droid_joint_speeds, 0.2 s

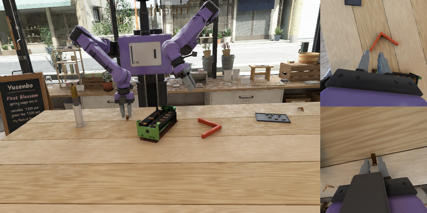R joints 116 17 44 101 97 60 -129, 469 -80 31, 0 0 -100, -3 -100 0, 26. L joints 140 29 35 110 -55 -89 -26, 511 267 180, 21 47 -86, 92 -39 1, 27. Torso joints 680. Base. Camera 1550 196 475, -93 -8 -35, -6 100 -6

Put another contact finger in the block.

[0.01, 0.00, 0.00, 0.00, 0.00, 0.01, 0.00, 0.75, 0.00, 0.00, 0.00, 0.00, 0.00, 0.00, 0.00, 0.72, 0.000, 0.000, 0.000, 0.00]
